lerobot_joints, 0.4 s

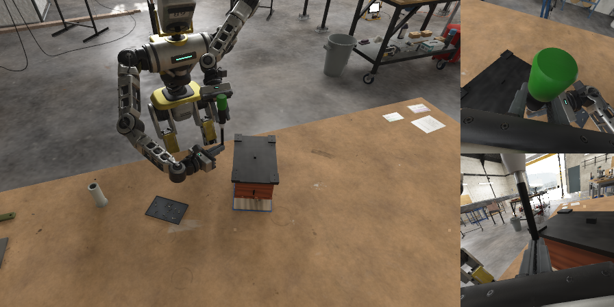R joints 60 22 -61 48 -34 83 -97, 517 -29 196, -25 96 -6, 97 26 0, 2. L joints 141 5 -129 105 -106 46 101, 523 -22 344, 78 -13 -61, -16 -99 0, 29. Torso joints 397. Base. Camera 1238 -380 960, -62 34 -71, 48 88 0
{"right_j1.pos": 59.6, "right_j2.pos": 21.9, "right_j3.pos": -61.0, "right_j4.pos": 48.1, "right_j5.pos": -34.1, "right_j6.pos": 83.4, "right_j7.pos": -96.9, "right_grip.pos": 2, "left_j1.pos": 141.0, "left_j2.pos": 4.6, "left_j3.pos": -128.8, "left_j4.pos": 105.2, "left_j5.pos": -105.7, "left_j6.pos": 45.6, "left_j7.pos": 101.4, "left_grip.pos": 27, "t1.pos": 397.1, "forward.pos": 0.0, "left.pos": 0.0, "turn_left.pos": 0.0}

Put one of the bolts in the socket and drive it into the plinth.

{"right_j1.pos": 59.6, "right_j2.pos": 21.9, "right_j3.pos": -60.9, "right_j4.pos": 48.2, "right_j5.pos": -33.9, "right_j6.pos": 83.6, "right_j7.pos": -97.0, "right_grip.pos": 3, "left_j1.pos": 141.3, "left_j2.pos": 4.9, "left_j3.pos": -128.4, "left_j4.pos": 104.9, "left_j5.pos": -104.7, "left_j6.pos": 45.7, "left_j7.pos": 100.1, "left_grip.pos": 0, "t1.pos": 397.2, "forward.pos": 0.0, "left.pos": 0.0, "turn_left.pos": 0.0}
